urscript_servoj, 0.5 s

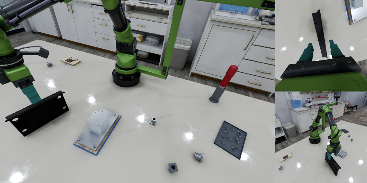R joints -6 30 -37 88 -5 80 -39, 428 -156 161, -1 -1 -100, 30 95 -1, 56. Camera 607 294 500, -70 -25 -67, -38 92 6
servoj([-0.1097, 0.5311, -0.6377, 1.5371, -0.0797, 1.3999, -0.6794])
rq_move(104)

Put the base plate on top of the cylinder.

servoj([-0.0935, 0.5662, -0.6132, 1.5933, -0.0020, 1.2826, -0.6667])
rq_move(142)
